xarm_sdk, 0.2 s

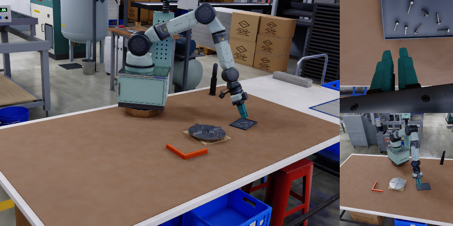R 105 542 73, 14 43 -89, -94 33 1, 12. Camera 1976 261 739, -94 -5 -35, -8 99 7
arm.set_servo_cartesian([104.8, 541.6, 72.6, 179.7, 27.0, -109.4])
arm.set_gripper_position(110)

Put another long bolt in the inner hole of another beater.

arm.set_servo_cartesian([89.9, 550.4, 53.3, 179.9, 32.8, -113.3])
